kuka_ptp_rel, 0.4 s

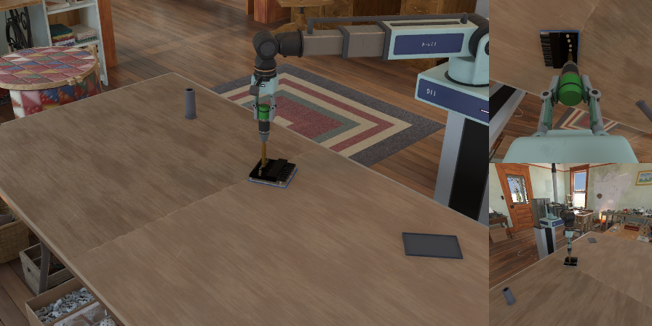R joints 32 92 102 102 0 -91 118, 615 -350 207, 0 -1 -100, 50 -87 1, 35. Torso joints 685. Base. Camera 1782 924 1040, -56 -66 -50, -76 65 -1

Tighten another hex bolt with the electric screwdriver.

PTP_REL {A1 -0.06, A2 1.39, A3 -0.1, A4 -0.1, A5 -0.04, A6 -1.49, A7 -0.02}
GRIP(20.4)
